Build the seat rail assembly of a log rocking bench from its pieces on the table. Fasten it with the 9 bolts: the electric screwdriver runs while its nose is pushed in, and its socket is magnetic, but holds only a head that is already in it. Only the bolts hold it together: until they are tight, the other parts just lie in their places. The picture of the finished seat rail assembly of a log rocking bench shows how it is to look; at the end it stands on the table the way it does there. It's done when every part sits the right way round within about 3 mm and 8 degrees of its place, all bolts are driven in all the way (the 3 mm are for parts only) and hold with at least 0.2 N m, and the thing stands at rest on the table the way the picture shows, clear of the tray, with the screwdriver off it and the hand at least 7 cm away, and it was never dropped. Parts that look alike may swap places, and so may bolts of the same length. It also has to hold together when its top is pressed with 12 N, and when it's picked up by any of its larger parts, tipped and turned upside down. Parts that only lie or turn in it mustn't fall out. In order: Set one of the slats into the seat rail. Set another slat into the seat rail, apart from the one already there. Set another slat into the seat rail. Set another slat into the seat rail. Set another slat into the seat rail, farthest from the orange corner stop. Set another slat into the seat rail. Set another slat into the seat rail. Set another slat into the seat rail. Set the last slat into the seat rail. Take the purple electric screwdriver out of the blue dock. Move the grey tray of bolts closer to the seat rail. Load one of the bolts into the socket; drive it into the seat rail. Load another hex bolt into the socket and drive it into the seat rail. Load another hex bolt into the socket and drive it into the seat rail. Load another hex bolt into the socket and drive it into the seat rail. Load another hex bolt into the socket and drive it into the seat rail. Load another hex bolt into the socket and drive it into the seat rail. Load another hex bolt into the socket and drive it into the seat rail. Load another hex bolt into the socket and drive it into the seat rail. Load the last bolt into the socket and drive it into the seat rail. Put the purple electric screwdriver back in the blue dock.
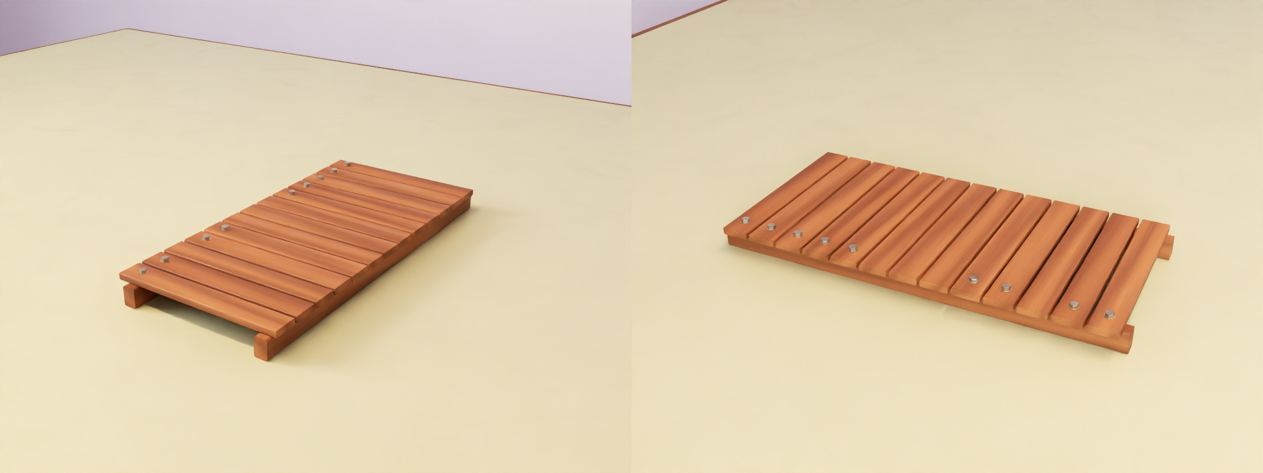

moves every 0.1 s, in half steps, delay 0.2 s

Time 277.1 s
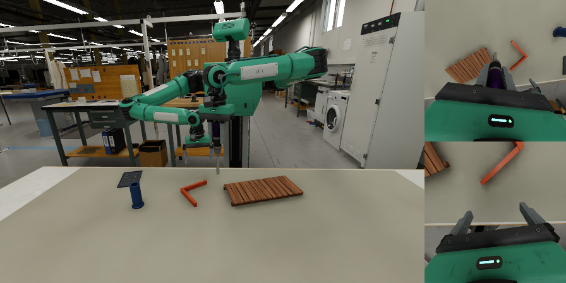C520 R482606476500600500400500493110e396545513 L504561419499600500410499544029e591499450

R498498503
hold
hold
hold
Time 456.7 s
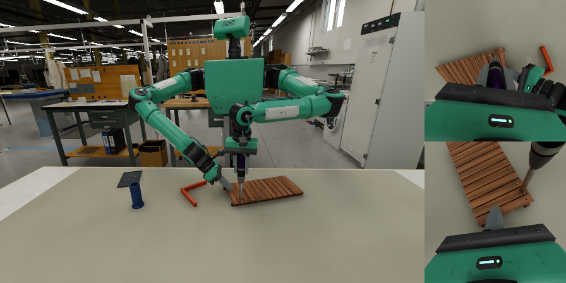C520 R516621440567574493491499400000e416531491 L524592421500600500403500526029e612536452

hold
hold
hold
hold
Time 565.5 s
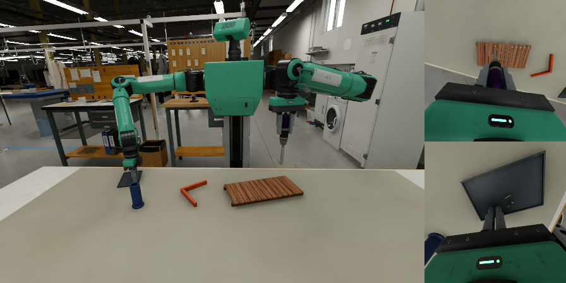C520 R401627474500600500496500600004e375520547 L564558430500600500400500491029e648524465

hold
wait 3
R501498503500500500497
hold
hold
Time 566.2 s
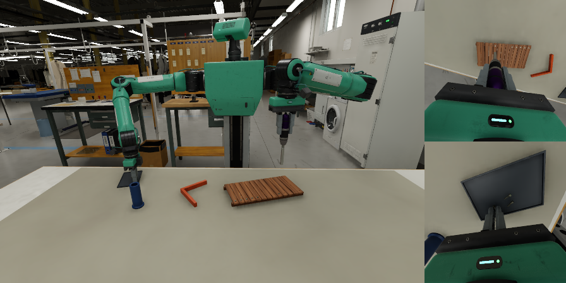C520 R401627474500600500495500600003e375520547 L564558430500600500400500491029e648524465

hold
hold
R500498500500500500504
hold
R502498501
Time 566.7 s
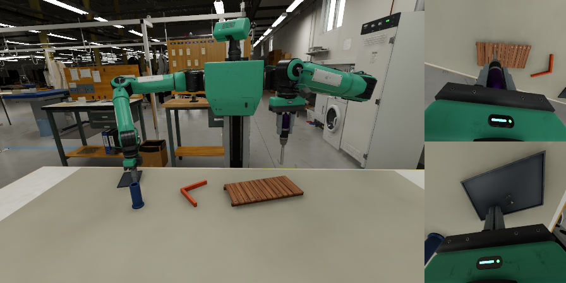C520 R401627474500600500495500600002e375520547 L564558430500600500400500491029e648524465

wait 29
R501496503
R501480503 L497496498
R502460501500498500500 L488494493500502500500
R516442493500486496500 L482492487500504500500
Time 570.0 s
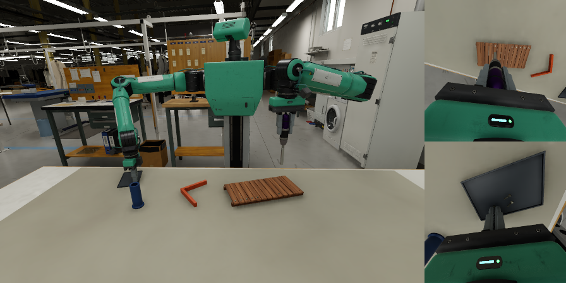C520 R401626474500600500495500600002e375519547 L564558429500600500400500491029e648524465

R530434486504474490500 L479490485500504500500
R556442471506460483500 L475490480500504500500
R577462456505450477500 L473490476499506502500
R592478447501444472500e523500425 L469488471499508502500
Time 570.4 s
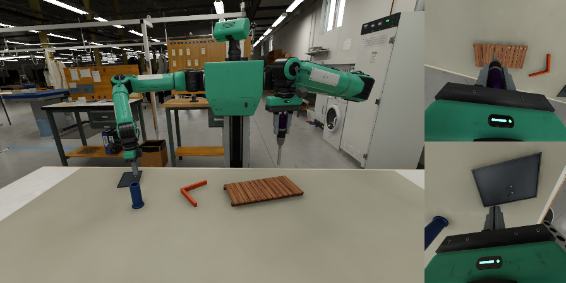C520 R407614471507600502478499598002e375517547 L559557426500600500400500494029e643523461

R593486445497440470500 L465486469498508499500
R593488445492438467500 L461486469498510499500
R590492450488438467500 L460488470500510500500
R590490450482440465500 L460486470499510502500
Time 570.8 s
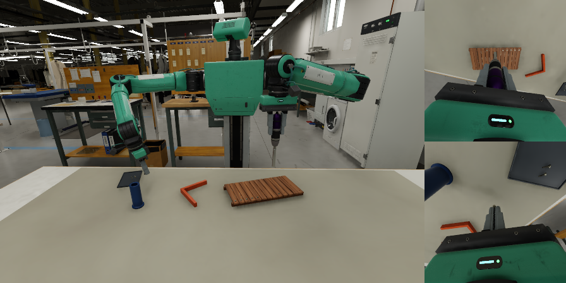C520 R427611459525596509439509579002e380518532 L552555419501600500400501500029e634522457

R587488451478442463500 L461486469499512502500
R584488451472444461500 L462486467499512502500
R580490451468446461500 L462486467498510499500
R579490453464448463500 L462486467498510499500
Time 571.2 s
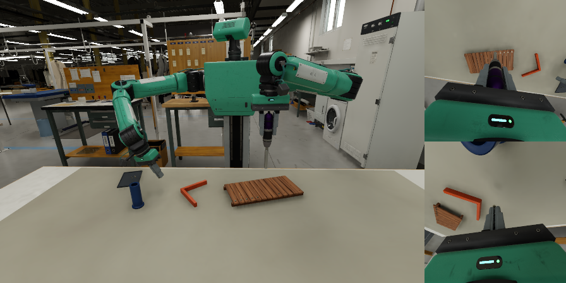C520 R445609448546588510418538543002e386526522 L543553411500600500400500509029e624520453

R580488451461450464500e534544460 L461486469500512500500
R579488453456454465500 L462488470499510502500e446484488
R579488453451458465500 L462488470499508502500
R576486453448462466500 L466488472497508501500
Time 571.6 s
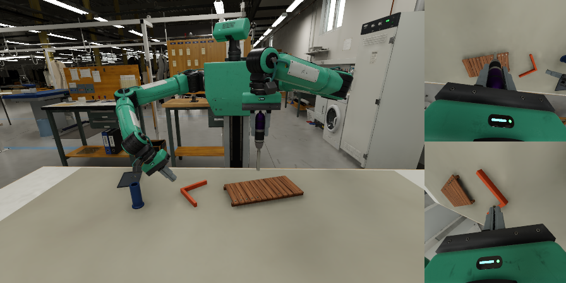C520 R462607437565576508424565498002e392536514 L534551404500600500401500516029e613517450

R579486453444464465500 L467492477498506499500
R580488451443468467500 L476502482500504500500
R581488449440472468500e558560470 L483508485500504500500
R583486446438476471500 L491512492
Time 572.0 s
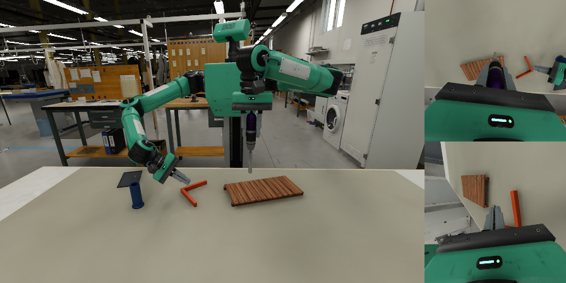C520 R478605426581559501449572453002e400548509 L527550398500600500402500521029e603515449

R584486444434480473500 L497514498
R589488444433484475500 L501512503
R590486443434490478500
R591484441436494482500
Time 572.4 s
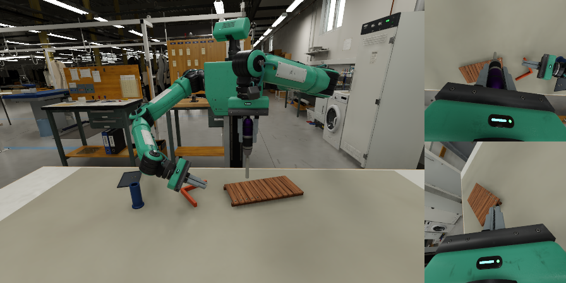C520 R496602414592539492472549417002e414560504 L526554397500600500402500522029e601516449

R590484443440498484500
R587484451447500486500
R583484462455502489500
R570484475471502494500
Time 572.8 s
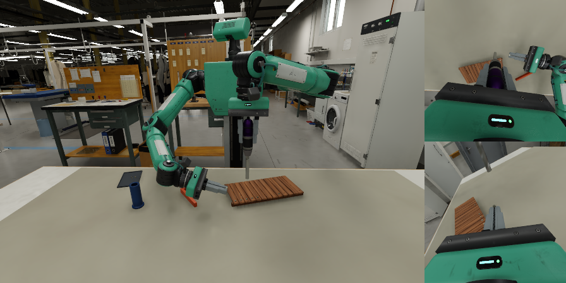C520 R514600402596522482479513403002e431570499 L526554397500600500402500522029e601516449

R555488487
R532492494497502501500
hold
hold
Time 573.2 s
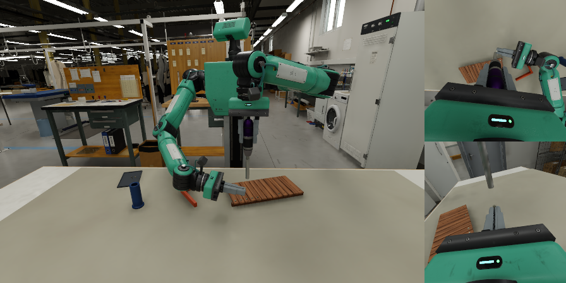C520 R526597397596516478478500402002e441572496 L526553397500600500402500522029e601516449

hold
R501496503
R501496503
hold
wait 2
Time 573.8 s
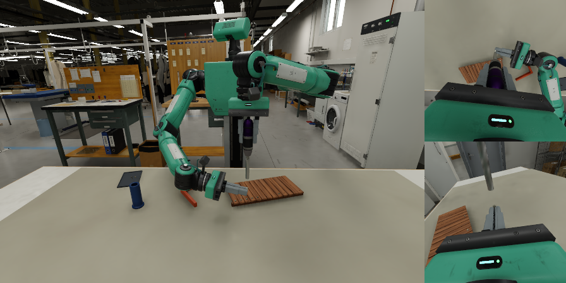C520 R526597397596517478478500402002e441572496 L526553397500600500402500522029e602516449

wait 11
L501500503
L501512503
L501524503
L500530504
L500528504
L500518504
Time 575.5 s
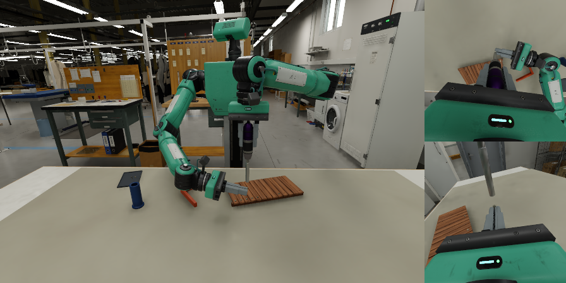C520 R526597397596517478478500402002e441572496 L526558397500600500402500522029e602519449

L502510504
L502506504
L501504503
L499502502
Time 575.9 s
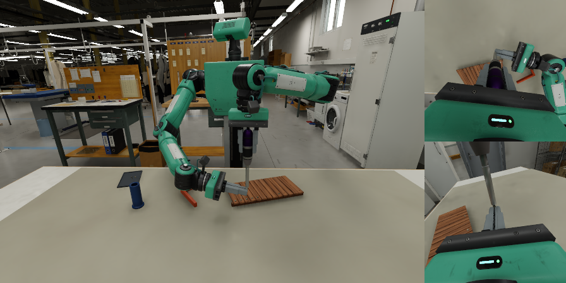C520 R526597397596517478478500402002e441572496 L526562397500600500402500522029e603521449

L499502502
hold
L501498503
hold
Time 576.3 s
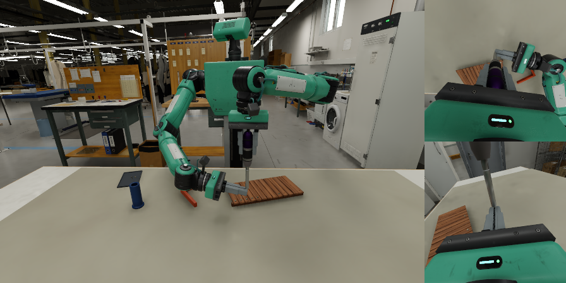C520 R526598397596517478478500402002e441572496 L526563397500600500402500522029e602521449

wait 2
L501498503
L502498504
L503500502500502500500
L501500503500508500500
L497500505498516499500
L497498505498526499500
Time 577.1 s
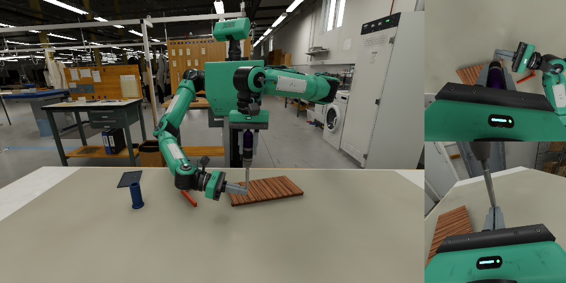C520 R526598397596517478478500402002e441572496 L526563397500600500403500523029e603521449

L501498503500534500500
L502496501502550501500
L497498501500566500500
L496498502500580500500
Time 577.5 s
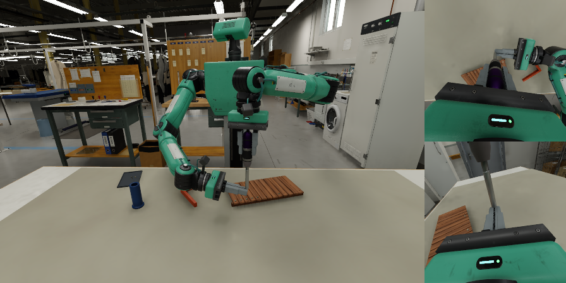C520 R526597397596517478478500402002e441572496 L526563397500600500410500543029e603522449

L498496503500590500500e496492500
Re506496494 L501496506499594502500
L501496506499588502500
L501494503499528502500
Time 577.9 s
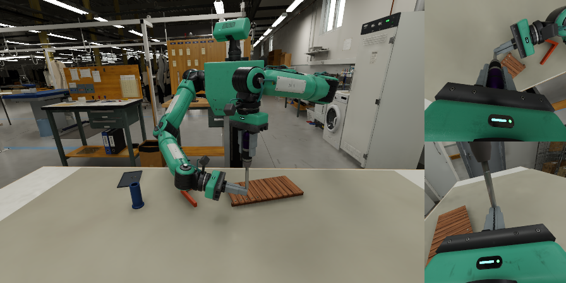C520 R526598397596517478478501403002e440573496 L525564397500600500450500587029e603520449

L501502503500458500500
L499498502500418500500
L501496503500408500500
L501496503500406500500
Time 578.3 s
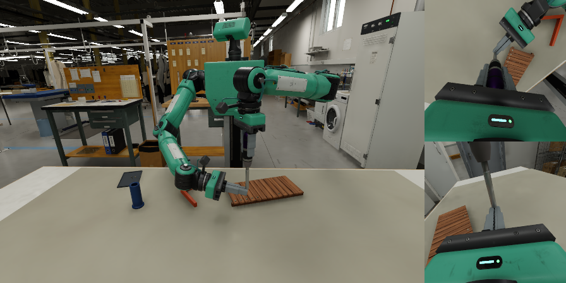C520 R526597397596517478478500402002e440572496 L526563397500600500454500589029e603520449

L503498502500406500500
L502498501500416500500
L502498501500428500500e494502499
Re508500495 L501498503
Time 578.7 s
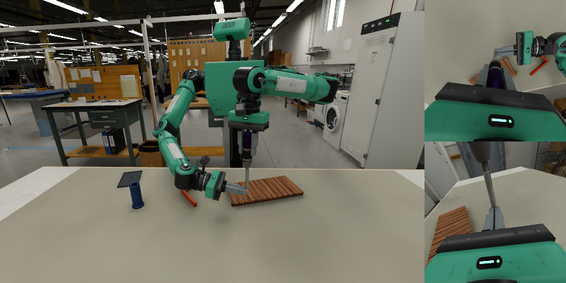C520 R526597397596517478478500402001e440572496 L526563397500600500408500540029e603522449

L501498503500498500500
L501494503498512499500
hold
hold
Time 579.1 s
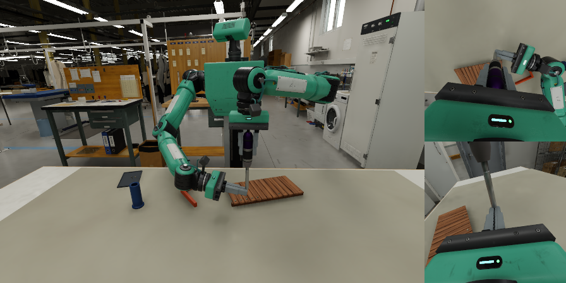C520 R526597397596517478478500402002e440572496 L526563397500600500402500521029e603521449

L501498503500500500500
hold
hold
hold
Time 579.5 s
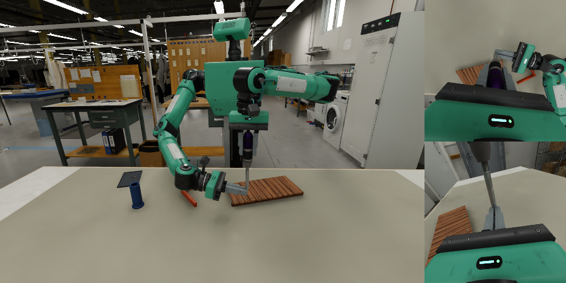C520 R526598397596517478478500402002e440572496 L526563397500600500402500522029e603521449

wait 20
R499496502498500499515
R499496502498500499508
L501496503
hold
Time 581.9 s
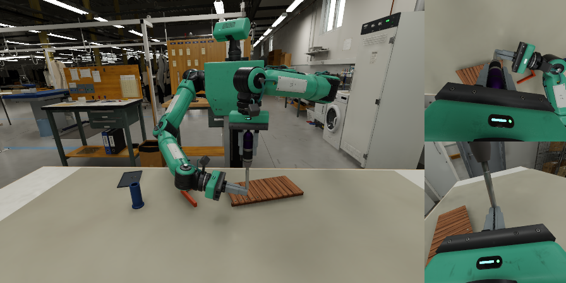C520 R526597397596516478478500402017e441572495 L526564397500600500402500522029e603521449

hold
R494498506
R486496508
R470492510
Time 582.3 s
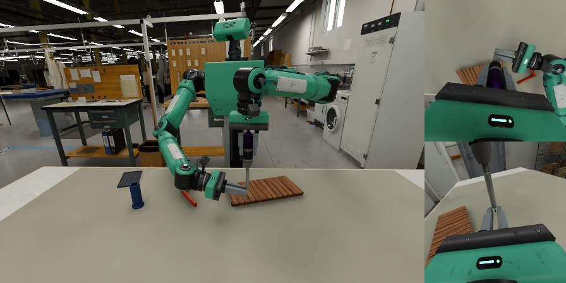C520 R526597397596516478478500402011e440572496 L526564397500600500402500522029e603521449

R457490513
R448488515 L501490506
R448488515500500500497 L506482509
R474494519501496503500 L518482516500498500500
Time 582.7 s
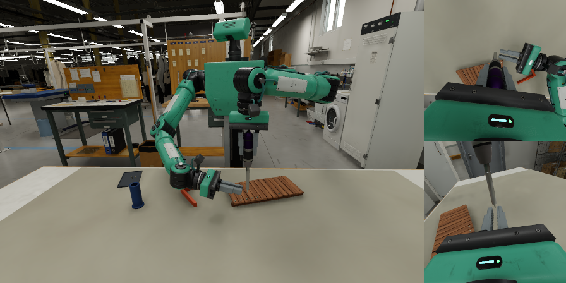C520 R519596399596516478478500403010e434572499 L526563397500600500402500522029e603520449

R512504526503492507500 L532492525500496500500
R545514537503484514497 L543502534500492500500
R564520549503478521500 L550508538500492500500
R573524557505474529500 L552512542500490500500
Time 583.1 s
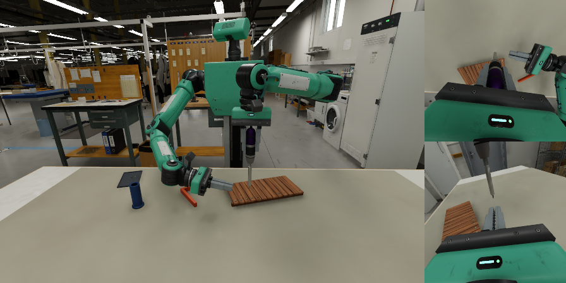C520 R516596403596520482482501402000e431571499 L531561401500600500402500520029e611521450

R578528565506472536500 L555514544500490500500
R579532566502472542500 L556516546500488500500
R578532565500474542500 L557516545502488501500
R576532564497478543500 L557516545502488501500
